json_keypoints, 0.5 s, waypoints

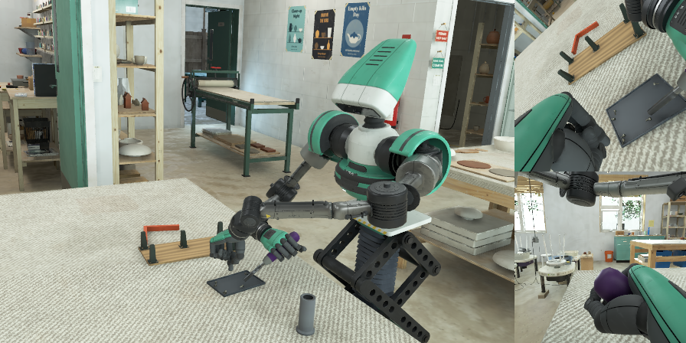R 348 75 83, -54 59 -60, 34 81 49, 0, tips 35 63 103, 19 35 71, 5 36 68, -9 32 63, -22 31 60. L 585 71 95, 0 1 -100, -15 99 1, 0, tips 21 -44 81, 17 -47 124, 6 -43 74, -10 -40 66, -22 -39 60. Base. Camera 1120 1154 686, -47 -84 -25, -88 48 5
{"right": {"points": [412.8, 4.0, 155.3, 344.8, 66.7, 78.2, 351.5, 82.8, 87.9], "thumb": [35.4, 62.6, 103.3], "index": [19.3, 35.3, 71.4], "middle": [5.4, 36.2, 68.3], "ring": [-9.3, 32.4, 62.7], "little": [-22.2, 31.5, 59.7]}, "left": {"points": [584.3, 69.1, 215.2, 583.1, 80.5, 95.4, 586.2, 60.8, 95.1], "thumb": [20.6, -43.9, 80.5], "index": [17.4, -46.7, 124.2], "middle": [5.7, -43.5, 73.9], "ring": [-9.6, -39.9, 66.0], "little": [-22.2, -39.2, 59.8]}, "base": [0.0, 0.0, 0.000]}

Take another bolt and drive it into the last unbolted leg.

{"right": {"points": [411.2, 2.4, 143.7, 347.3, 80.4, 78.0, 355.8, 94.5, 89.4], "thumb": [34.2, 64.9, 102.2], "index": [20.7, 45.3, 55.4], "middle": [6.5, 45.2, 57.3], "ring": [-10.4, 43.6, 54.0], "little": [-22.5, 41.8, 48.6]}, "left": {"points": [584.1, 69.2, 215.3, 583.0, 80.6, 95.4, 586.1, 60.9, 95.1], "thumb": [20.6, -44.0, 80.6], "index": [16.9, -48.3, 125.0], "middle": [5.7, -43.5, 74.0], "ring": [-9.6, -39.9, 66.1]}}
